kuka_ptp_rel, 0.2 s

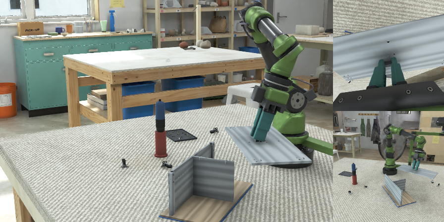R joints 8 29 71 99 -74 89 73, 341 256 207, 28 -13 -95, 42 91 0, 17. Camera 1087 1149 540, -46 -85 -23, -88 48 -2

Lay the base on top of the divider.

PTP_REL {A1 5.21, A2 -1.36, A3 -1.45, A4 0.76, A5 1.46, A6 0.21, A7 3.27}
GRIP(0.0)
